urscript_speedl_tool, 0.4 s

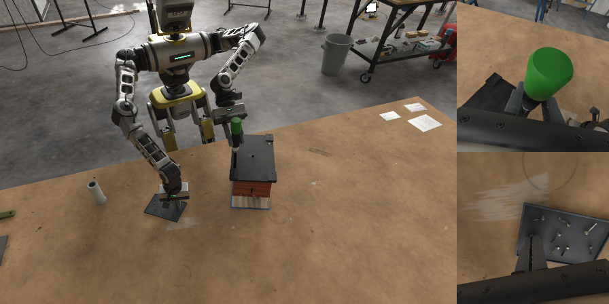R -204 945 635, 0 100 0, -99 0 -12, 2. L 28 631 683, 25 61 -75, -95 0 -32, 29. Base. Camera 960, 0 71 71, 100 0 0

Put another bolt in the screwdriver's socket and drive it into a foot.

speedl(in_tool([0.000, 0.000, 0.000, 0.00, 0.00, 0.00]), a=5) # right
rq_move(247) # right
speedl(in_tool([0.000, -0.001, 0.000, 0.00, 0.00, 0.00]), a=5) # left
rq_move(255) # left
set_base([0.000, 0.000, 0.000])
